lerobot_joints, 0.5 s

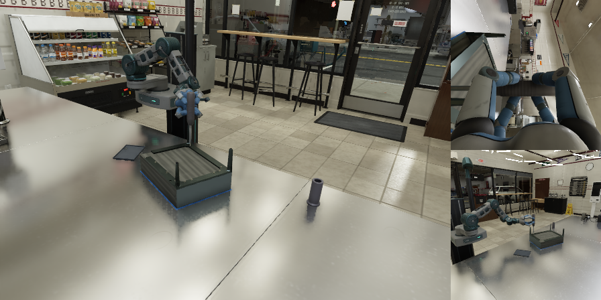R joints -6 -87 57 94 65 -40 97, 436 610 1015, 64 77 2, 52 -46 72, 40, tips 0 -30 155, 29 0 155, 0 29 155, -29 0 155. Torso joints 583. Base. Camera 1318 1384 1358, -76 -51 -41, -58 82 5
{"j1.pos": -6.4, "j2.pos": -87.2, "j3.pos": 57.3, "j4.pos": 94.2, "j5.pos": 64.8, "j6.pos": -40.5, "j7.pos": 96.8, "grip.pos": 25, "thumb_x.pos": 0.0, "thumb_y.pos": -30.3, "thumb_z.pos": 155.1, "index_x.pos": 29.3, "index_y.pos": 0.0, "index_z.pos": 155.1, "middle_x.pos": 0.0, "middle_y.pos": 29.1, "middle_z.pos": 155.4, "ring_x.pos": -29.2, "ring_y.pos": 0.0, "ring_z.pos": 154.7, "t1.pos": 582.6, "forward.pos": 0.0, "left.pos": 0.0, "turn_left.pos": 0.0}

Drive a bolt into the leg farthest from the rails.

{"j1.pos": -6.5, "j2.pos": -87.1, "j3.pos": 58.5, "j4.pos": 93.5, "j5.pos": 65.3, "j6.pos": -40.7, "j7.pos": 97.4, "grip.pos": 16, "thumb_x.pos": 1.0, "thumb_y.pos": -14.8, "thumb_z.pos": 148.5, "index_x.pos": -3.9, "index_y.pos": 5.0, "index_z.pos": 135.7, "middle_x.pos": 7.0, "middle_y.pos": -4.4, "middle_z.pos": 135.9, "ring_x.pos": -2.3, "ring_y.pos": 5.0, "ring_z.pos": 140.7, "t1.pos": 582.7, "forward.pos": 0.0, "left.pos": 0.0, "turn_left.pos": 0.0}
